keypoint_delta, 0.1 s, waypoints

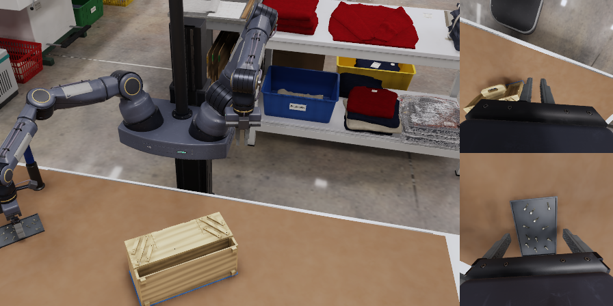R -711 1149 1059, 0 100 0, 54 0 -84, 110. L 55 874 1181, 0 100 0, 100 0 4, 16. Base. Camera 1186, 1 62 79, 100 -2 0

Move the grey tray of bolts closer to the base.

R500502501498500498500499499 L500500500 B500500500
